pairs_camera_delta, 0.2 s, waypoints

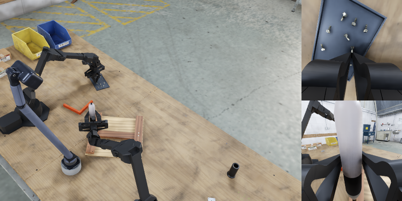R -318 67 1562, -21 -68 70, 97 -9 20, 32. L -386 -134 2010, -10 72 69, -65 48 -59, 2. Camera 1339, 10 -72 -69

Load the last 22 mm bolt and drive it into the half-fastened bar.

R: position x=+0 y=+0 z=+0 grip=-10 | L: position x=+0 y=+0 z=+0 rotation rx=-0.1 ry=-0.1 rz=+0.1 grip=-2
